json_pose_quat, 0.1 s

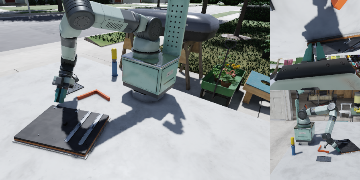R 423 -265 43, 56 24 -80, -41 91 -1, 15. Camera 778 489 527, -70 -53 -48, -61 79 3
{"arm": {"position": [0.423, -0.265, 0.043], "rotation": [0.313, -0.201, 0.926, 0.060], "gripper": 0.015}}

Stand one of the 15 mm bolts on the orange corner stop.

{"arm": {"position": [0.419, -0.268, 0.061], "rotation": [0.278, -0.209, 0.938, 0.010]}}
